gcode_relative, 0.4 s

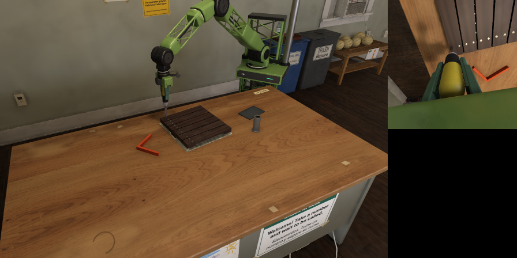R 996 -276 170, 0 -1 -100, 51 86 -1, 33. Base. Camera 2145 478 876, -74 -37 -56, -44 90 -1

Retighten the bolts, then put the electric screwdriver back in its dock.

G91 G1 X9.5 Y14.1 Z11.3 A0.0 B0.0 C0.0 S0.3
